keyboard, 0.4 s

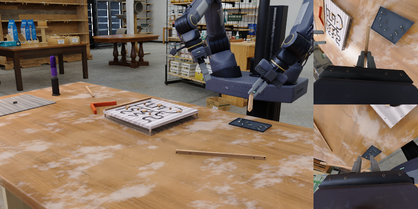R 200 227 1194, 39 91 -12, 3 11 99, 26. L 361 273 1116, -56 81 17, 77 59 -25, 8. Base. Camera 431, 0 27 96, 100 0 0

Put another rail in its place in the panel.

R> d50 r20 s35 i3 e11 l9 L> a21 r21 w57 i2 j7 x8
